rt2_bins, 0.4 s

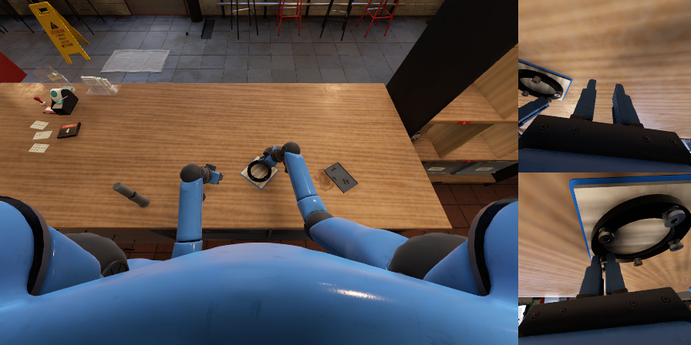R 592 -15 39, 30 51 -81, -87 50 -1, 11. L 484 195 75, 43 -16 -89, 34 94 0, 28. Base. Head 0 62. Camera 94 0 846, 47 0 -88, 0 -100 0

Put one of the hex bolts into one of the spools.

0 128 128 128 128 128 128 185 128 128 128 128 128 128 178 128 128 128 128 128
